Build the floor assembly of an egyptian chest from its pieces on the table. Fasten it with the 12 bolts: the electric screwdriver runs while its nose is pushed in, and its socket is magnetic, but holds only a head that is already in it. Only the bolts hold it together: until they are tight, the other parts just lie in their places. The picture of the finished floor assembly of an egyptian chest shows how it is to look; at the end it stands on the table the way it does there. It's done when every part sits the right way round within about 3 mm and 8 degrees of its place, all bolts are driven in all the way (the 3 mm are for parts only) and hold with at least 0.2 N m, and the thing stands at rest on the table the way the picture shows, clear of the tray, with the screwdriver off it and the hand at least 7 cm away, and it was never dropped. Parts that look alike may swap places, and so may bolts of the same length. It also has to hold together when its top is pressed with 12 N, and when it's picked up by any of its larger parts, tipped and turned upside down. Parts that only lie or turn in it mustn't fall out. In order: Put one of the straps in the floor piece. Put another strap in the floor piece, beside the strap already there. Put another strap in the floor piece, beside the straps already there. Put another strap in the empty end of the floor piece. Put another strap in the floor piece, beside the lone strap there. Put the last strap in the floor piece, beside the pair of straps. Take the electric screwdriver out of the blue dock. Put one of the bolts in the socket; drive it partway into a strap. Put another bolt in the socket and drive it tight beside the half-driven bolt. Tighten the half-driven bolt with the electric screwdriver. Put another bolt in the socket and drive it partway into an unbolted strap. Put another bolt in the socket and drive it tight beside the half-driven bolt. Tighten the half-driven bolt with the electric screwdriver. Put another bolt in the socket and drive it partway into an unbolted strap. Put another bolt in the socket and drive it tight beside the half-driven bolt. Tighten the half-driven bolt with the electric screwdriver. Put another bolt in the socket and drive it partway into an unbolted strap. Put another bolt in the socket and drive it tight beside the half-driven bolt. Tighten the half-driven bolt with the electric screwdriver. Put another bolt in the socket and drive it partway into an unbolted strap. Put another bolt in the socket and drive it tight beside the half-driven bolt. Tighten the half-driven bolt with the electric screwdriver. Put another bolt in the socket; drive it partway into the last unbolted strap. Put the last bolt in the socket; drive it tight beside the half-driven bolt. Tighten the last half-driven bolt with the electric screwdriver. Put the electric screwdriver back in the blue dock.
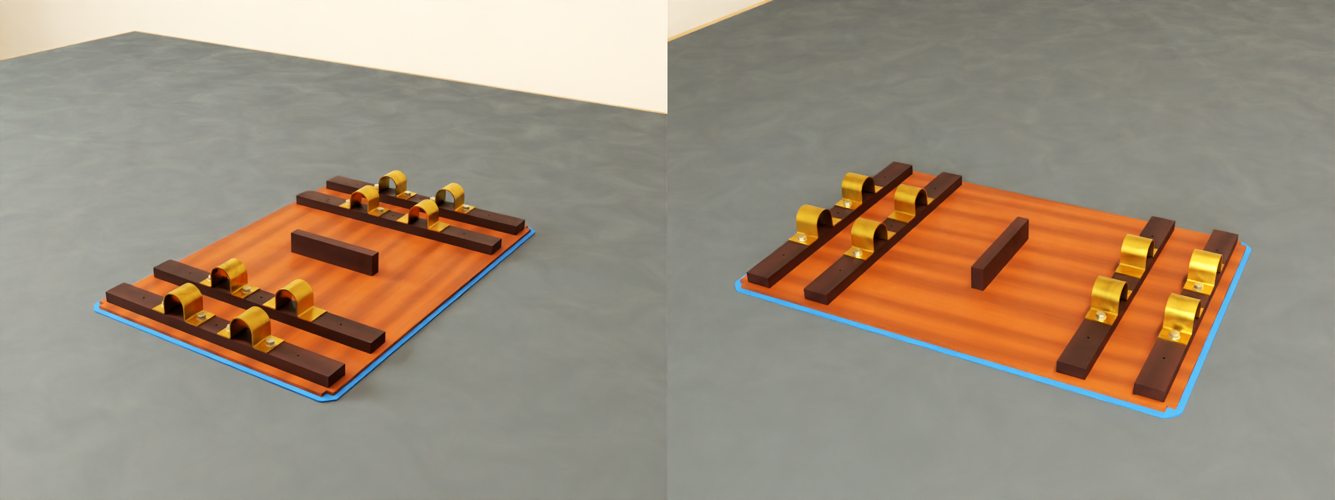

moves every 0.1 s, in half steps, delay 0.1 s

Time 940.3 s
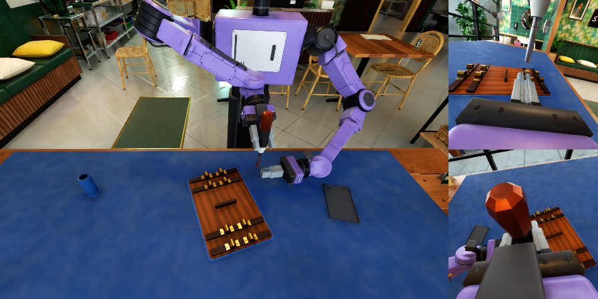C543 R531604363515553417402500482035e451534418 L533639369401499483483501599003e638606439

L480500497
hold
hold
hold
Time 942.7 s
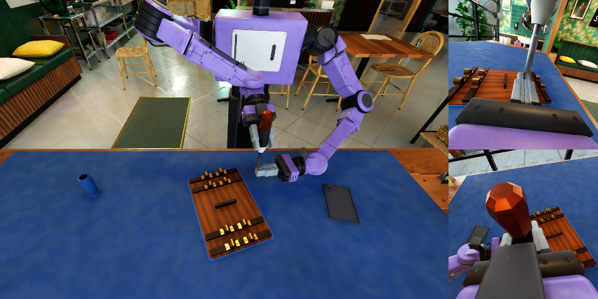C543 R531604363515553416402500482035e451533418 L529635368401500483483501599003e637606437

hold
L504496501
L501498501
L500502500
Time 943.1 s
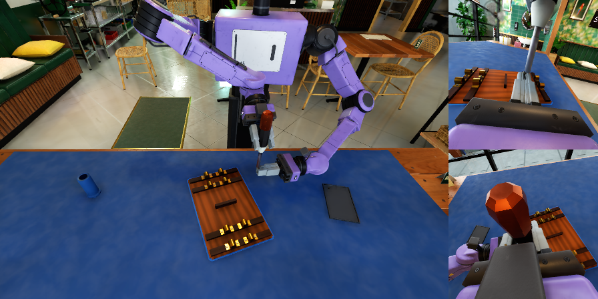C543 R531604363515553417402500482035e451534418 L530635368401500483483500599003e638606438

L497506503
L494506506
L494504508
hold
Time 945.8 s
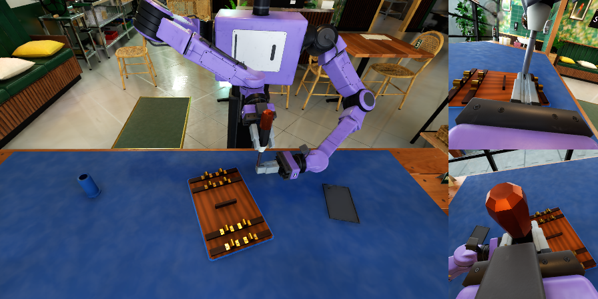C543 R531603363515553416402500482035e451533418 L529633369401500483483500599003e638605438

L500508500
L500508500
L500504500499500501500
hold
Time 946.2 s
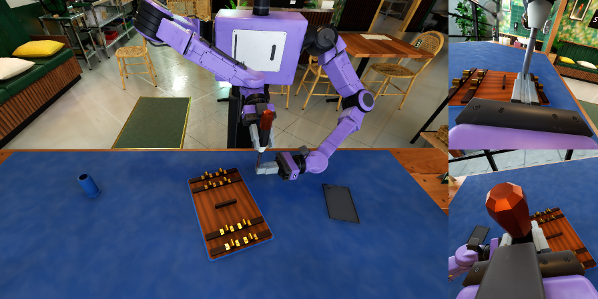C543 R531604363515553416402500482035e451533418 L529635369401499483483500599002e637606438

hold
hold
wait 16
L500498500500500500515
L500498500500500500508
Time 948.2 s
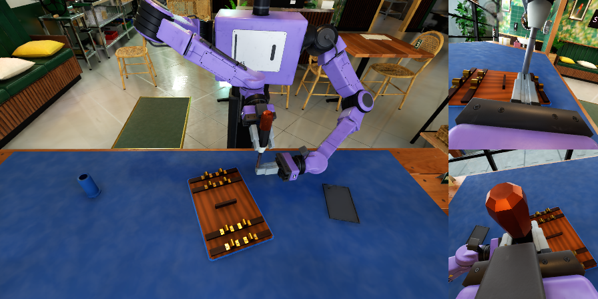C543 R531604363515553416402500482035e451534418 L529635369401499483483501599002e637606438

hold
hold
hold
hold
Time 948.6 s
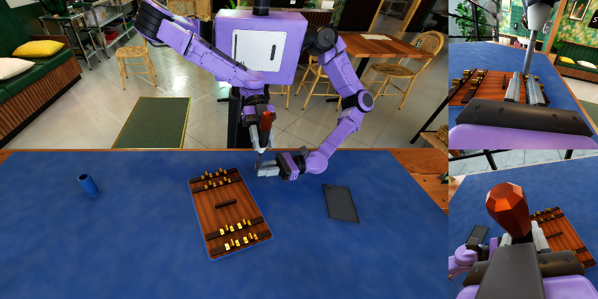C543 R531604363515553417402500482035e451534418 L529635369401499483483501599017e637606438

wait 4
L501500501
L503502503
L507506501
L514510503
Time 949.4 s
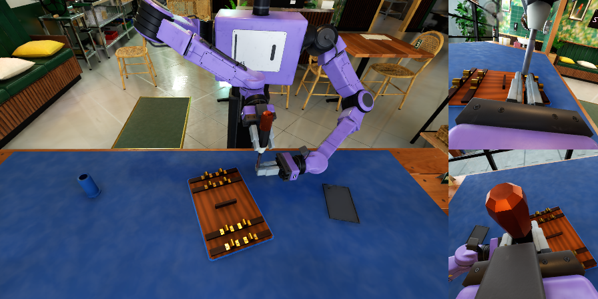C543 R531604363515553417402500482035e451534418 L529635369401499483483501599011e638606438

R501492501 L527514504
R499492504500498500500 L542512506
R496492507501496501500 L558510508501500499500
R483500514503488500500 L548508500503500489500
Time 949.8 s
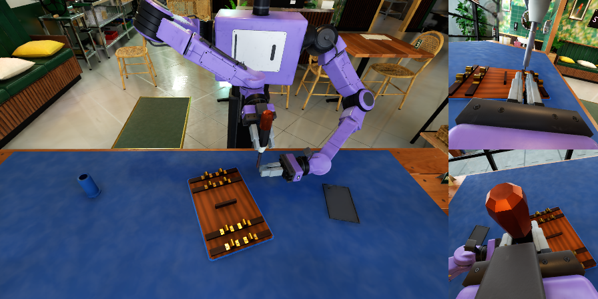C543 R531604363516553417402500481035e450533418 L536637370401500483483500599010e640605441

R472510522504480501500 L520508492504500476500
R457520531506472503500 L475508477506502458500
R450528538506466503500 L435510465509502444500
R447528541506464500500e401528553 L411508455512500432500
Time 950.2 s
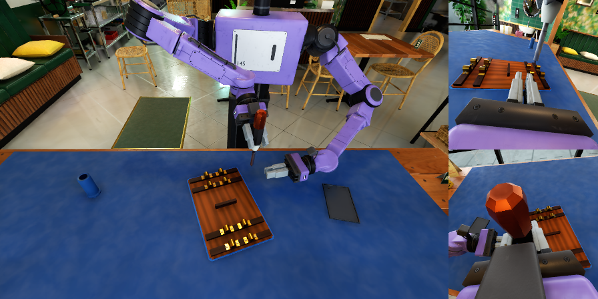C543 R525606368527556421406499467035e439534423 L534639368403520485484500599010e642598434

R447528541504462499500 L406508450511498428500e432380357
R449528542501464499500 L409504447511498425500
R450530543501464499500 L413504446511498425500
R453530541499464499500 L420504447509498427500
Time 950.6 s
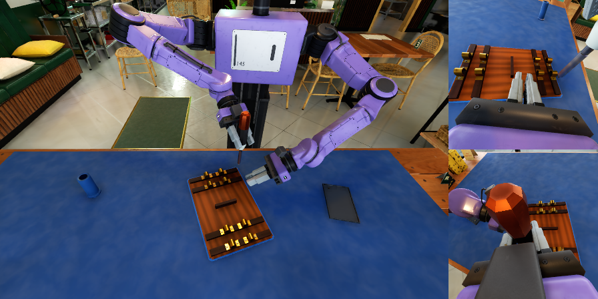C543 R517612374543557430415500448035e422540434 L518641359420558488485499599010e627577410

R453532538497464497500 L427508448509498429503
R457534534496468496500 L434516458508498442503
R466538528496474496500 L441524468506498458496
R477542520497482497500 L452534483503498475500
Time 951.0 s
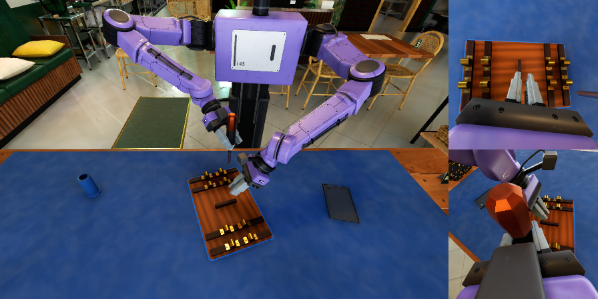C543 R509617380557554438427500432035e412546445 L507644351445583491484500599004e601564400

R489544511 L465542493
R496538504 L476540498
R500530503 L484534498
R500516503 L490520499500500500500
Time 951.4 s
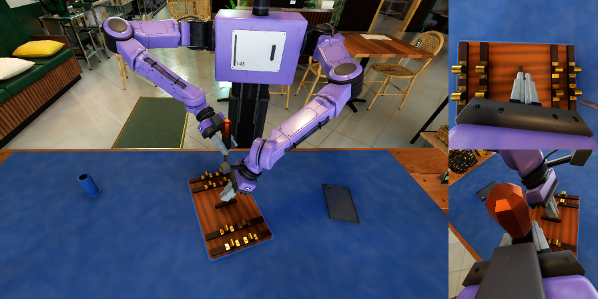C543 R508624381560554441430500429035e410552447 L502650350450586492484500599004e591568400

hold
L499502501
hold
hold
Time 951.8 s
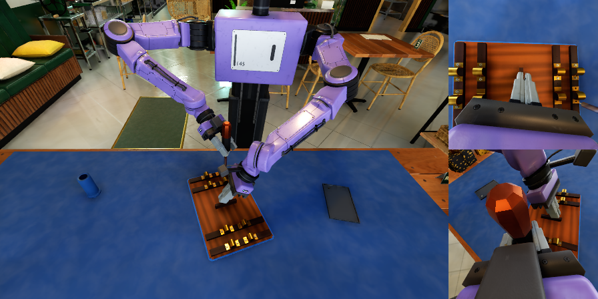C543 R508625382560554441429500429035e410553447 L501651350450586492484500599004e590569400

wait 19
R500500500
R499504501
R499508501
R499508501
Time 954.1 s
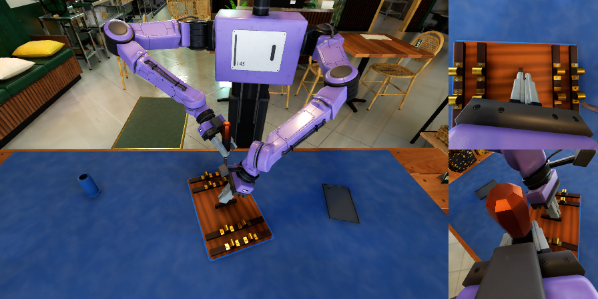C543 R508626382560554441429500429035e410553447 L501651350450586492484500599004e590569400

R500508500
R500506500499498499500
R500506500
R500504500
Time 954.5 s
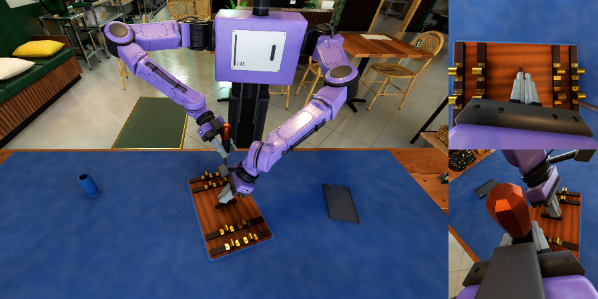C543 R508628381560553441430500429035e410555447 L501651350450586492484500599004e590569400

R499504501
R500504500
R500504500
hold
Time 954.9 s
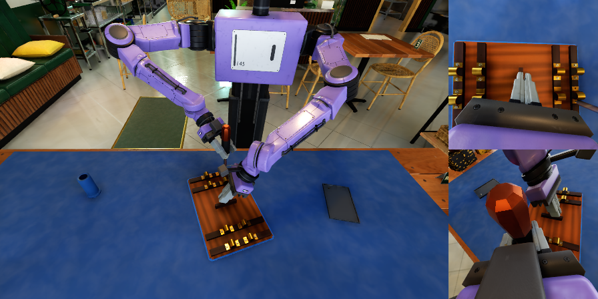C543 R508629381561553441430500429035e410556447 L501651350450586492484500599004e590569400

R501502501
hold
hold
hold
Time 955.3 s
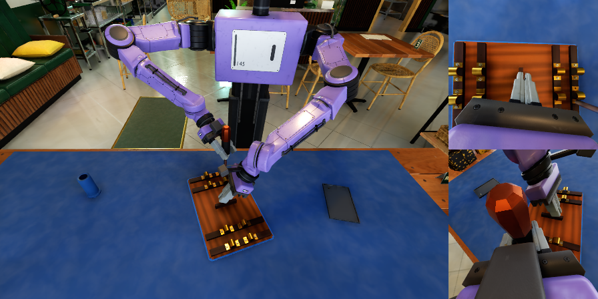C543 R508629381561553441430500429035e410556447 L501651350450586492484500599004e590569400

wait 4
R500502500
R499504501
hold
hold
R499504501
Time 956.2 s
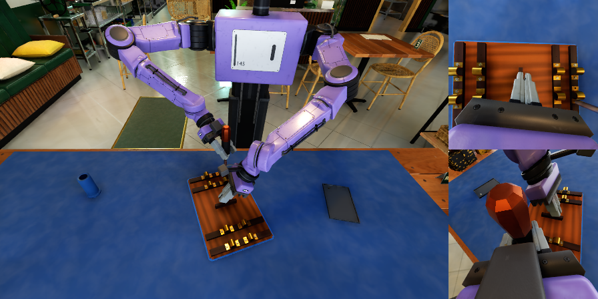C543 R508629382561553441430500429035e410557447 L501651350450586492484500599004e590569400

hold
R499504504
hold
R499504504
hold
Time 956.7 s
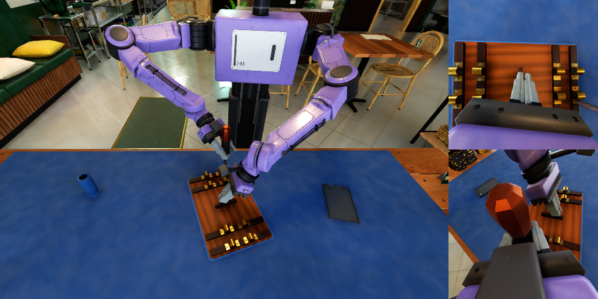C543 R508629382561553440430500429035e409557447 L501651350450586492484500599004e590569400

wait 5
R500502500
R499502496
hold
R497502494
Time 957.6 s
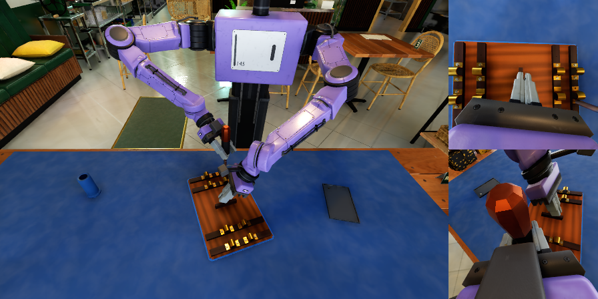C543 R508630382561553441430501429035e410556447 L501651350450586492484500599004e590569400

R497502494
R499502493
R499502493
hold
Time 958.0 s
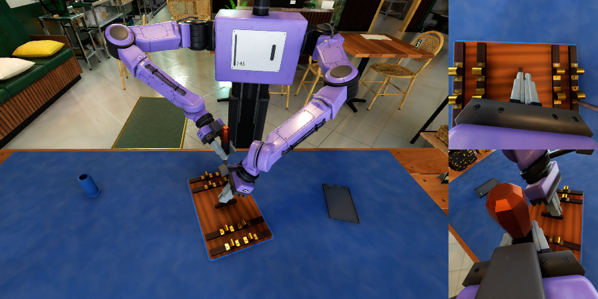C543 R507630381561554442430502429035e410556447 L501651350450586492484500599004e590569400

R497502494
hold
hold
hold
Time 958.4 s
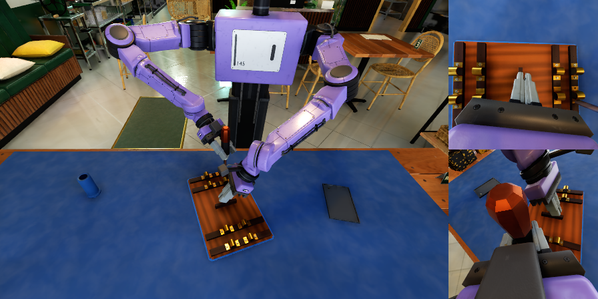C543 R507630381561554442430502428035e410556447 L501651350450586492484500599004e590569400

hold
R499502496
R500502500
R501504501 L500502500
R501506501 L501506499
R501510501 L501510499
R500510500 L501512499
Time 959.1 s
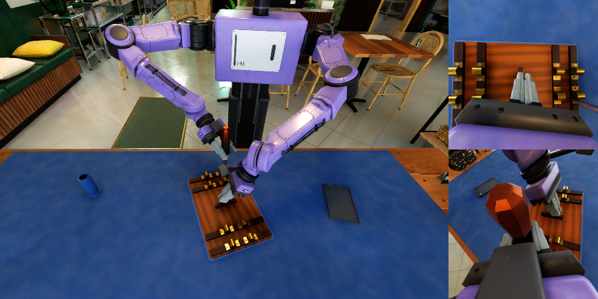C543 R508630382561553441430501429035e410557447 L501652350450586492484500599004e590569400

R500512500 L500512500
L499510499
L499508499
L499508499
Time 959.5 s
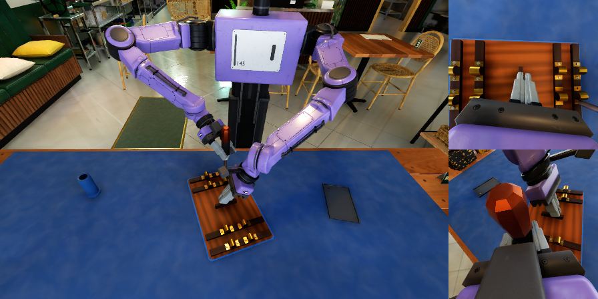C543 R508630382561553441430500429035e410557447 L501654350450586492484500599004e589571401

hold
L501508499
R500506497 L501510499
R500502497
